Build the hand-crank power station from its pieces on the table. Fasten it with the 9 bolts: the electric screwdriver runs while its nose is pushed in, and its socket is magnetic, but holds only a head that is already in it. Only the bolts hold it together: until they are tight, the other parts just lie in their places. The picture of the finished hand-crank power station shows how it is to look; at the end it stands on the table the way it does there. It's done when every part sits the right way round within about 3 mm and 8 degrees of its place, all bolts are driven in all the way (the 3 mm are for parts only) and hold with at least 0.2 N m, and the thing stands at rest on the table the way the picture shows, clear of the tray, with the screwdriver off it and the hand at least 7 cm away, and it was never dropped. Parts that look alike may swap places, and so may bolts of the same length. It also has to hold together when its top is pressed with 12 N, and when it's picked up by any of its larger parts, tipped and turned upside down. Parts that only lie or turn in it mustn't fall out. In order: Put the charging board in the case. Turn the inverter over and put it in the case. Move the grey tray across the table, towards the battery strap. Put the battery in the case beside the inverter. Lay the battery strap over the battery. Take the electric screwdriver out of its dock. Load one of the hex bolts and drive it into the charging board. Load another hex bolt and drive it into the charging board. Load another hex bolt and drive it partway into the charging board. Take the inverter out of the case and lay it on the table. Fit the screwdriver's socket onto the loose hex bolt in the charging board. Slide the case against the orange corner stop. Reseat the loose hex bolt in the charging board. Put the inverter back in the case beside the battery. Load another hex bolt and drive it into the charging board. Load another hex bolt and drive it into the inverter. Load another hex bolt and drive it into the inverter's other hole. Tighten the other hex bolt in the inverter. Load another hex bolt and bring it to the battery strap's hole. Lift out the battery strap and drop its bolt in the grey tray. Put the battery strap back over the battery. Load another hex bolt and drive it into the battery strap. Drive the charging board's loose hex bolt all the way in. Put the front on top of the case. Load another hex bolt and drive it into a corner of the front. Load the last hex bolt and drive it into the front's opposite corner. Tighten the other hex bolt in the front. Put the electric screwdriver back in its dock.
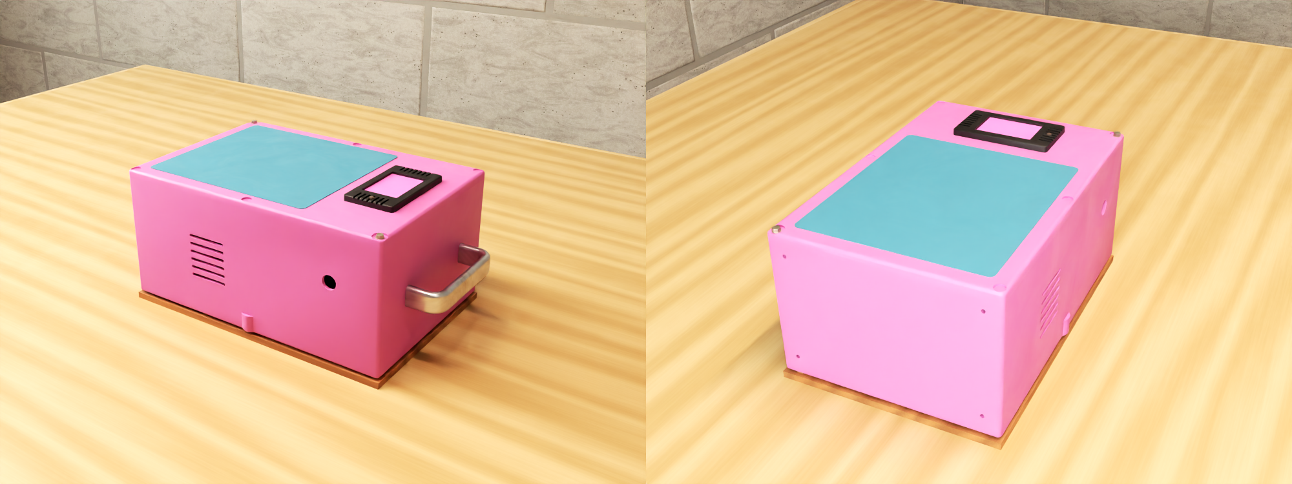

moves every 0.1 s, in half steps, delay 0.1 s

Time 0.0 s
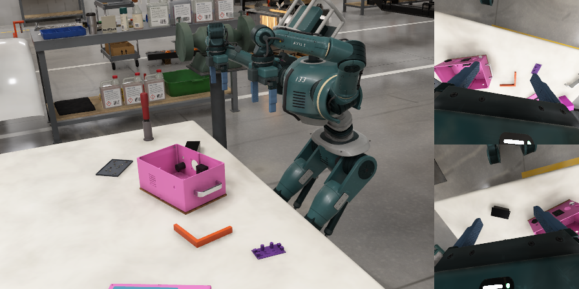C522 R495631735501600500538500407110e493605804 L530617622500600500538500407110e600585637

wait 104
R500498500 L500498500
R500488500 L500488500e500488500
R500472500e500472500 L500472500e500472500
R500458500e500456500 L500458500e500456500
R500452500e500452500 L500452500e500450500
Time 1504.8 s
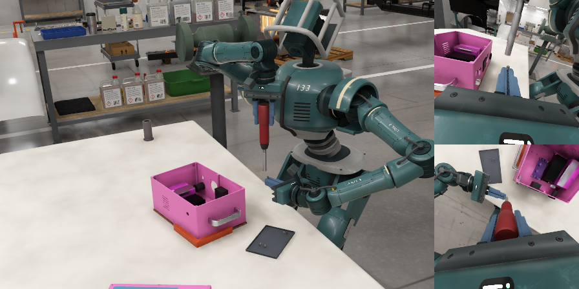C522 R530625599499600498406499534034e488584662 L530671600442508581581499558002e631637555

R504508498
hold
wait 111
R502500500
R504506502
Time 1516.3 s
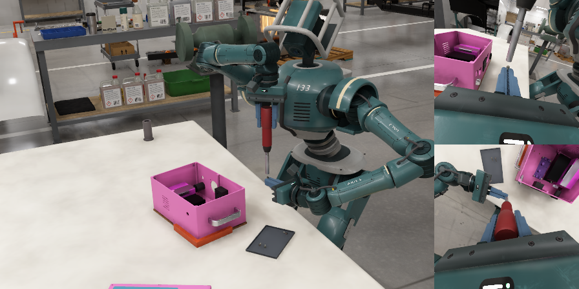C522 R531627598499600498406499534034e489585661 L530671600442508581581499558002e631637555

R504510504
R502510502 L500498500
R500508500
R500510500
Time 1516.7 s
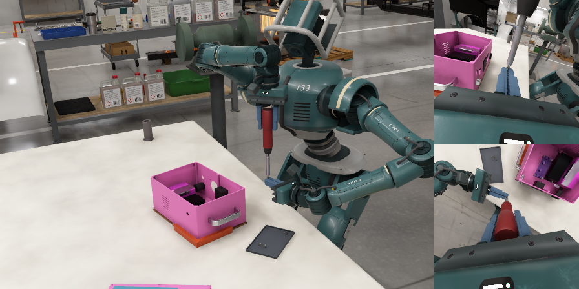C522 R531629599499600498406499534034e489585661 L530671600442508581581499558002e631637555

R500510500
R500512500
R500514500502500500500
R500514500
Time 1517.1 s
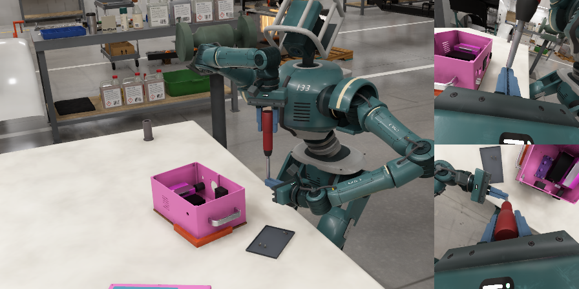C522 R531631599499600498406500534034e488586661 L530672599442509581581499558002e631637555

R500514502
hold
hold
hold
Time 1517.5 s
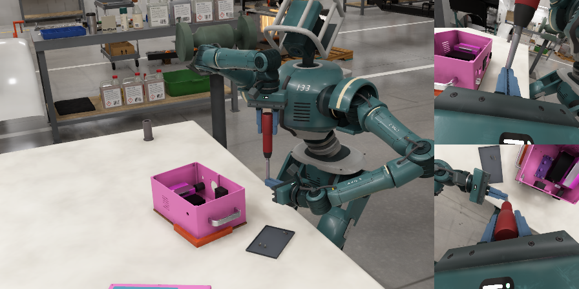C522 R531632599498600498406499534034e488587661 L530671600442509581582499558002e631637555

hold
hold
R502506500
R502500500
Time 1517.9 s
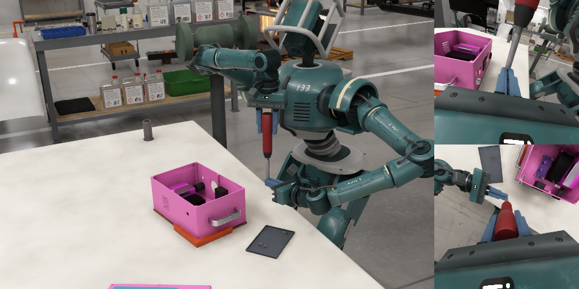C522 R531632599498600499406499534034e488587661 L530671600443509581582500558002e631637555

R502496500
R502498502
hold
R502502500
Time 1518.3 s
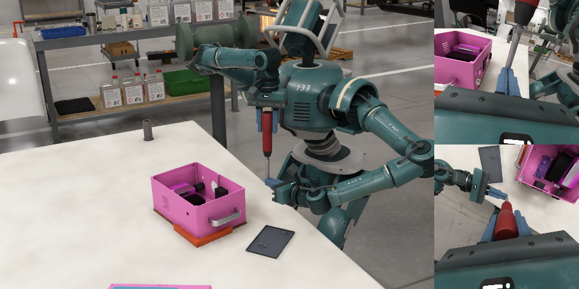C522 R531631599498600499406498534034e488586661 L530671600442509581582500558001e631637555

hold
hold
hold
hold
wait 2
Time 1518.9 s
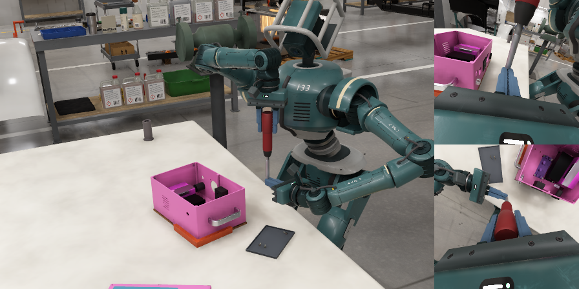C522 R531631599498600499406498534034e488586661 L530671600442509581582500558001e631637555

hold
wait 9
L498498500500500500515
L498498500500500500508
hold
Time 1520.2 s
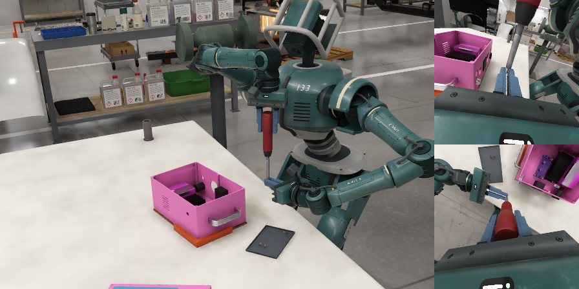C522 R531631599498600499406499534034e489586661 L530671599442509581582500558010e631637555

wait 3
R500500500
R500496500 L502498500
R502490500 L504498498
R500480500 L504498494
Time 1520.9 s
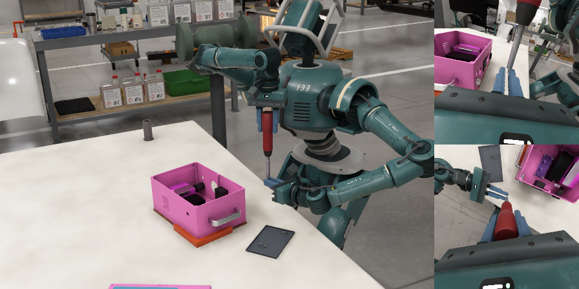C522 R531631599499600499406499534034e488586661 L530671599442509581582500558009e631637555

R500474500 L504500492
R500476500
R502482500 L502502496
hold
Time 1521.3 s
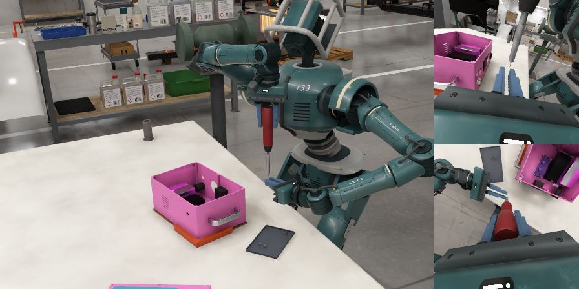C522 R531627599499600499406499534034e489585661 L531671598442509581582500558009e632637555

R500496500
hold
hold
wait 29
R496498502 L500500498500498498503
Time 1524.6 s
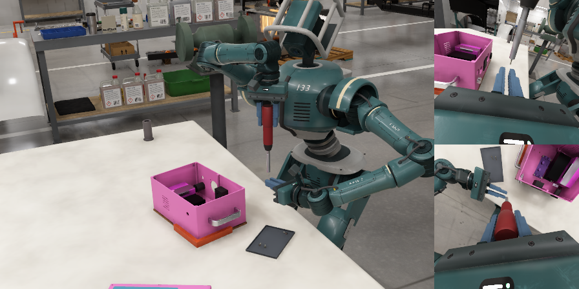C522 R531626599499600499406499534034e490584661 L531671598442509581582500558009e632637555

R486498503 L500500496500498490500
R470498509 L498504492503496478500
R447498516 L493508486503494460500
R425498521 L491512480504490446500
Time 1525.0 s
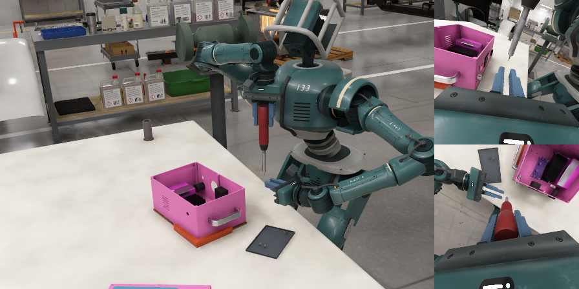C522 R527626600499600499406499534034e488585663 L531672597442514580580489560012e632636555

R411498527 L489514476504486438500
R401500528 L491518474504482434500
R401500526 L489520474505478432500
R403500526500500500500 L489522472505472432500
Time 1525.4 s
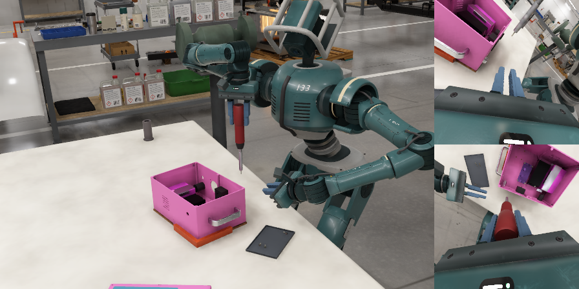C522 R508626606499600499406500534034e477587672 L529675591445538575560455566012e630631553

R405498527e466510551 L491524472502468434500e474466491
R409502525498500500500 L491524472500466436500
R423512521 L491526472500464440500
R439530516 L493528472498460440500
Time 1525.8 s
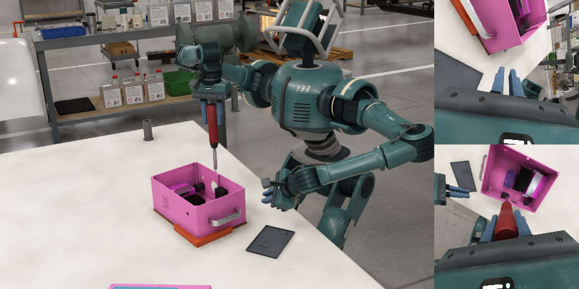C522 R488627611499600498406500534034e469590682 L526680585453561564516435574012e625624551

R462548509 L493528470496456442500
R480560505 L491528470496454446500e452456496
R492570502 L493528470494452448500
R498572498e488528504 L493528468492448450500e452472498
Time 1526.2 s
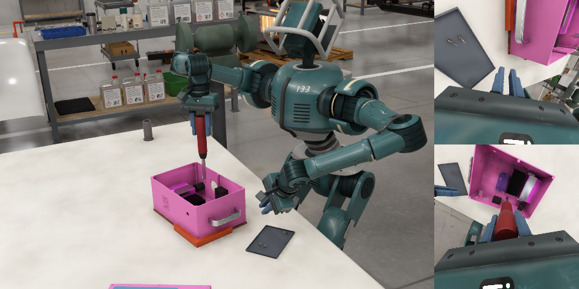C522 R481638613499600498406500534034e464596686 L525686579464579549466440573012e616617550

R502564498 L493526468490446454500
R502552500 L493528470488444456500e452488500
R500540502 L491526468483442459500e452496500
R498530500 L493528468483442463500
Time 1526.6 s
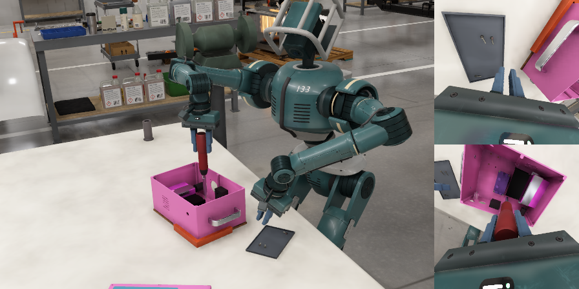C522 R481652613499600498406500534034e462602687 L523692572478593530424464554012e606612550

R500520498 L493526468481440465500e450496504
R502514500 L495524470479440469500
L495522474479442473500e450498508
L495516476479448479500e458506506
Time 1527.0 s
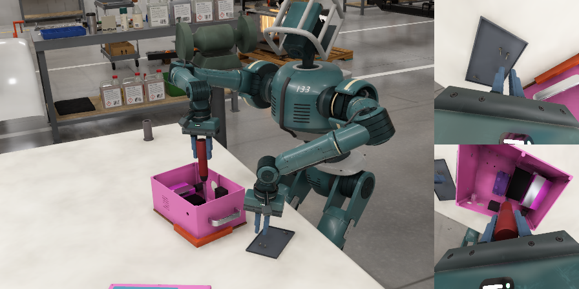C522 R481656612499600498406500534034e461604687 L522697566492599510402491519012e595611551

L497512482485462485500
L498506490490478492500
L500502496496490496500
hold
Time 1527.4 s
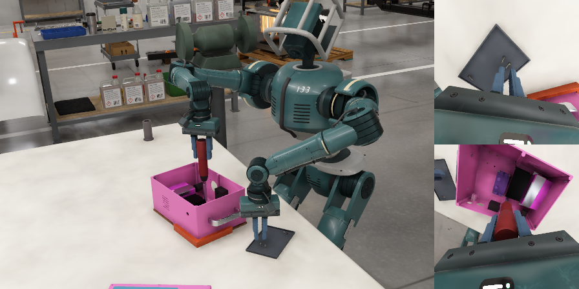C522 R481656612499600498406500534034e461605687 L522699562501600499400501496012e588612552

hold
hold
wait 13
R498502500
R494504500
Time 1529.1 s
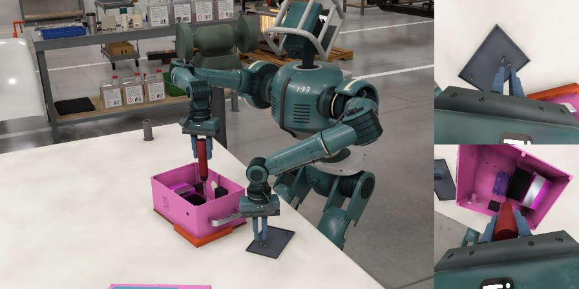C522 R481656612499600498406500534034e461604687 L522699562501600499400501495012e588611552

R494506500
R496506500
R498506500
R500504502
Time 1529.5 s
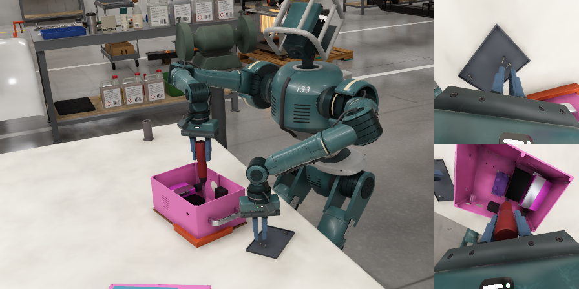C522 R480658612500600498406500534034e461605687 L522699562501600499400501495012e588611552

R500504502
R500504502500500502500
R500504500
R500498500
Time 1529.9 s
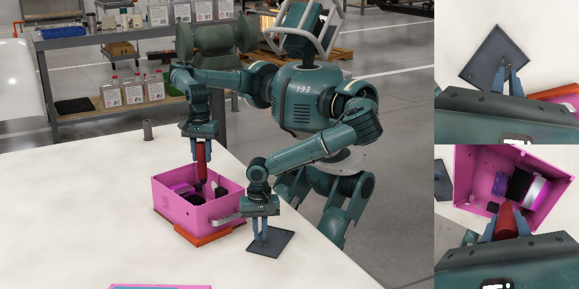C522 R480658613499600498406500534034e461606687 L522699562501600499400501495012e588611552

hold
hold
hold
hold
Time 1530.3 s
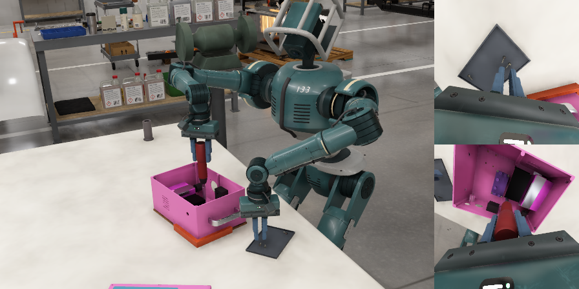C522 R480658613499600498406500534034e461606687 L522699562501600499400501495012e588611552

hold
hold
hold
hold
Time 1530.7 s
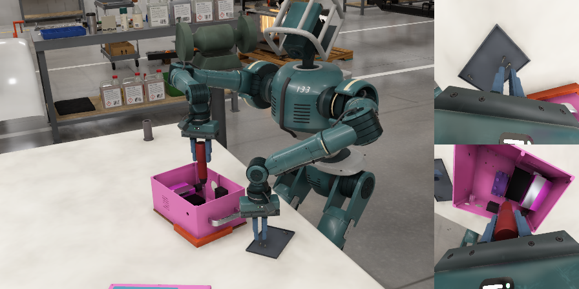C522 R480658613499600498406500534034e461606687 L522699562501600499400501495012e588611552

hold
hold
hold
hold
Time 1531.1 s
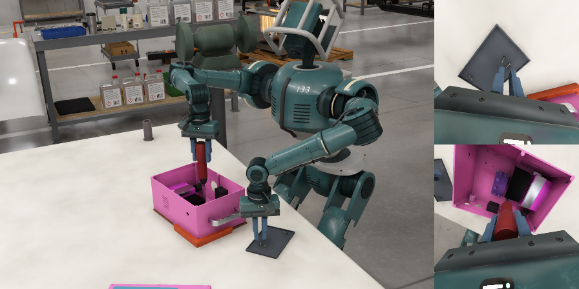C522 R480658613499600498406500534034e461606687 L522699562501600499400501495012e588611552

hold
hold
hold
hold
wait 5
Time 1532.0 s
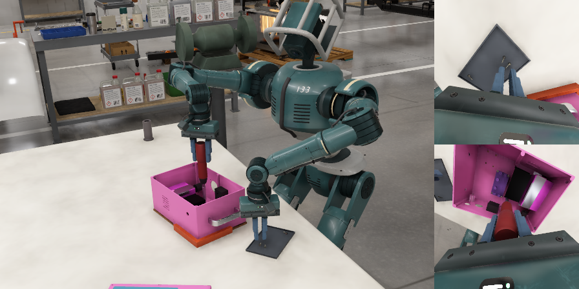C522 R480658613499600498406500534034e461606687 L522699562501600499400501495012e588611552

hold
R500502498
R500504500
R500498500
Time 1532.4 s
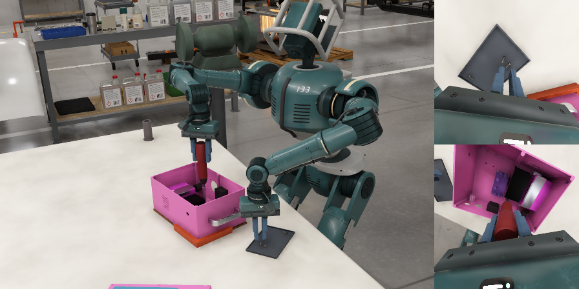C522 R480658612499600498406500534034e461606687 L522699562501600499400501495012e588611552

hold
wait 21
R502496500
hold
R500500502
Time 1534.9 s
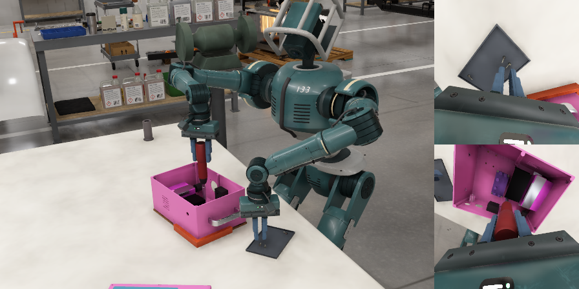C522 R480658613499600498406500534034e461606687 L522699562501600499400501495012e588611552

R500504502
R500506500
R500498500
hold
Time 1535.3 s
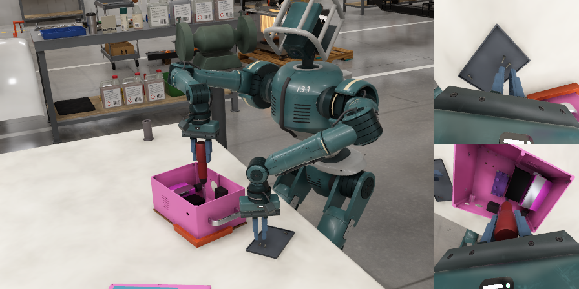C522 R480658613499600498406500534034e461606687 L522699562501600499400501495012e588611552

hold
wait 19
R502496500
hold
R500500500
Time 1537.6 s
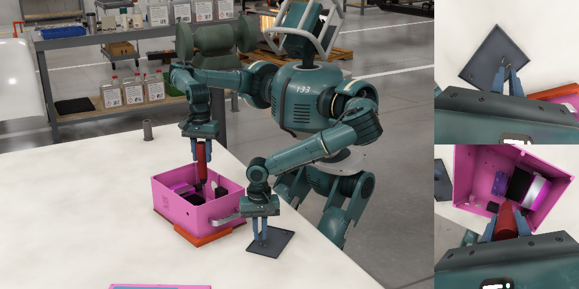C522 R480658613499600498406500534034e461606687 L522699562501600499400501495012e588611552

R500504500
R500506500
R500498500
hold
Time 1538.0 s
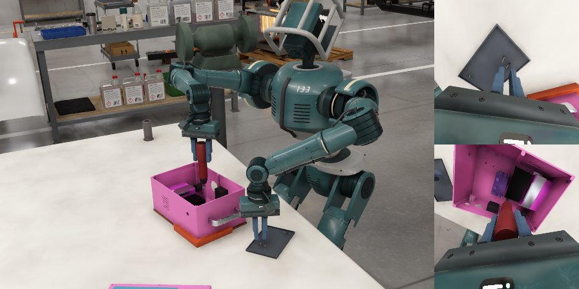C522 R480658613499600498406500534034e461606687 L522699562501600499400501495012e588611552

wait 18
R498496500
R498498500
R498500500
R498504500
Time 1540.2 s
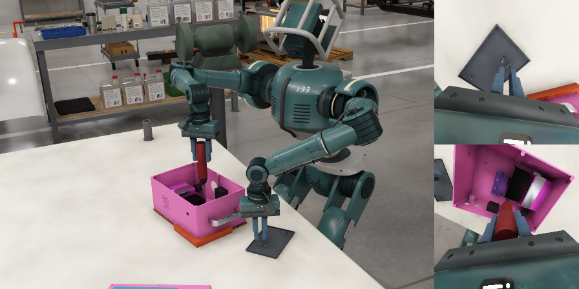C522 R480658613499600498406500534034e461606687 L522699562501600499400501495012e588611552

R500504500
R500498500
hold
hold
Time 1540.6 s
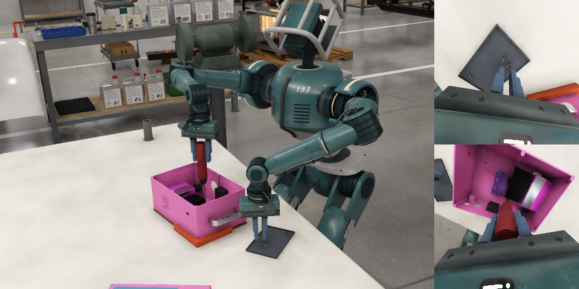C522 R480658613499600498406500534034e461606687 L522699562501600499400501495012e588611552

hold
hold
hold
hold
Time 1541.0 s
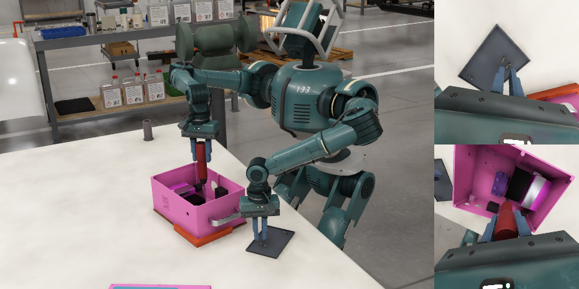C522 R480658613499600498406500534034e461606687 L522699562501600499400501495012e588611552

hold
hold
hold
hold
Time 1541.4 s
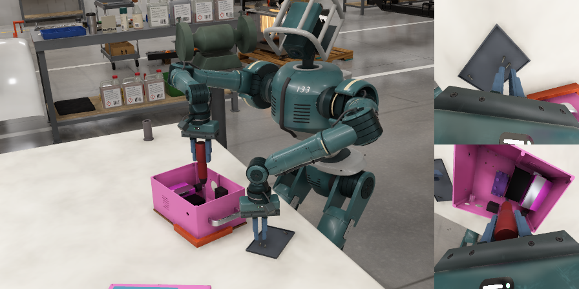C522 R480658613499600498406500534034e461606687 L522699562501600499400501495012e588611552

hold
hold
hold
hold
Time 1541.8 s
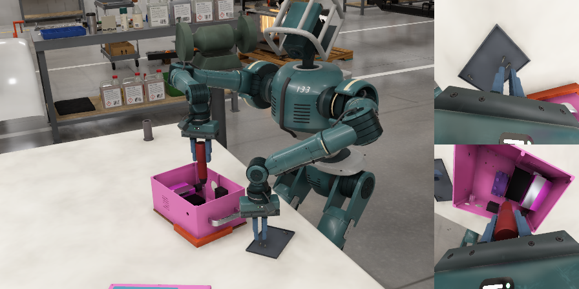C522 R480658613499600498406500534034e461606687 L522699562501600499400501495012e588611552

hold
hold
hold
hold
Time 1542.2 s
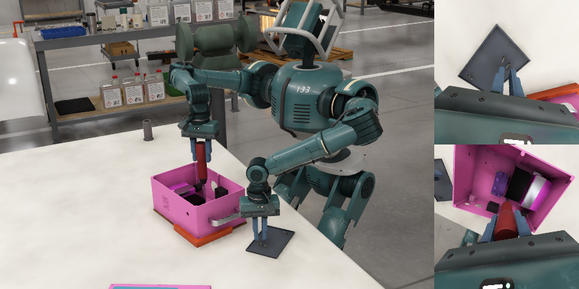C522 R480658613499600498406500534034e461606687 L522699562501600499400501495012e588611552

hold
R498498498
hold
R500500500
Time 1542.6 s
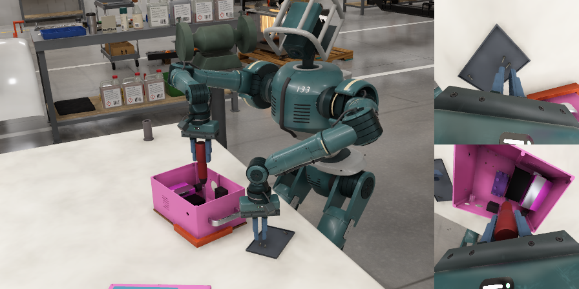C522 R480658612499600498406500534034e461606687 L522699562501600499400501495012e588611552

R500504500
R500506500
R500498500
hold
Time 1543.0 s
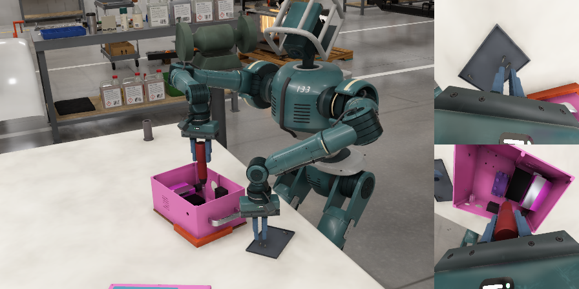C522 R480658612499600498406500534034e461606687 L522699562501600499400501495012e588611552

hold
hold
hold
hold
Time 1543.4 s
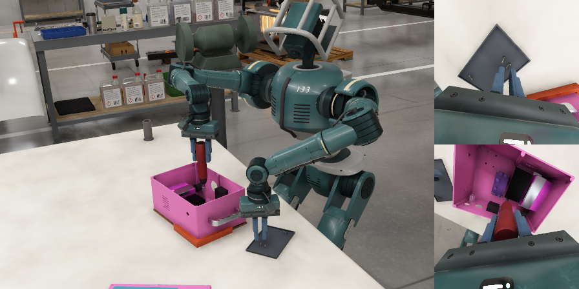C522 R480658612499600498406500534034e461606687 L522699562501600499400501495012e588611552

hold
hold
hold
hold
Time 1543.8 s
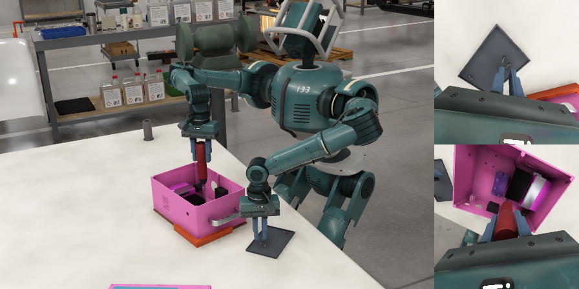C522 R480658612499600498406500534034e461606687 L522699562501600499400501495012e588611552

hold
hold
hold
hold
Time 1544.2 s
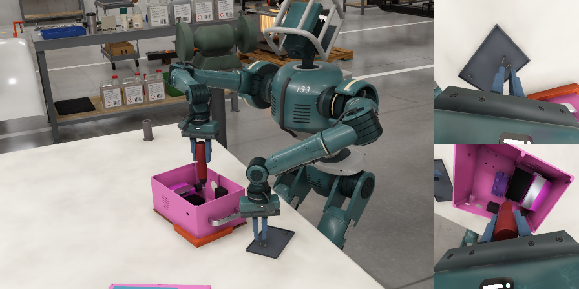C522 R480658612499600498406500534034e461606687 L522699562501600499400501495012e588611552

hold
hold
hold
hold
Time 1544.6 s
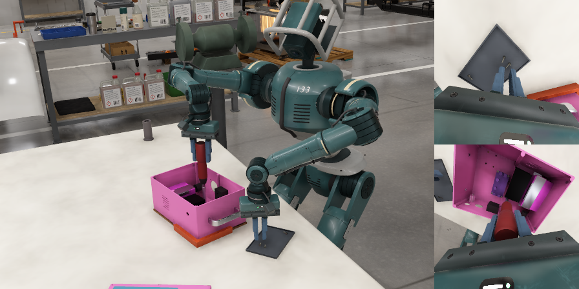C522 R480658612499600498406500534034e461606687 L522699562501600499400501495012e588611552

hold
hold
hold
R502496502
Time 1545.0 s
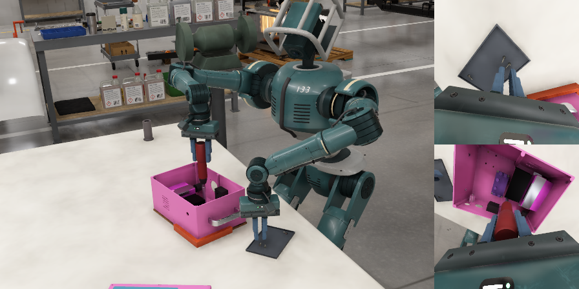C522 R480658612499600498406500534034e461606687 L522699562501600499400501495012e588611552

R502498502
R502500500
R500504500
R500498500
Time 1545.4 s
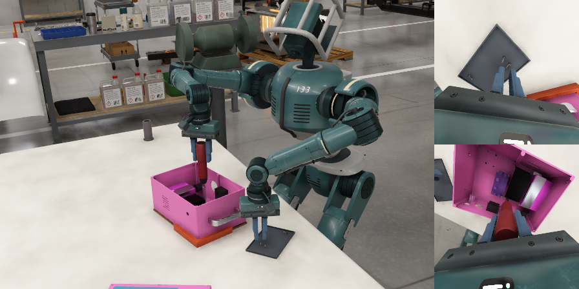C522 R480658613499600498406500534034e461606687 L522699562501600499400501495012e588611552

hold
hold
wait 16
R498496500
hold
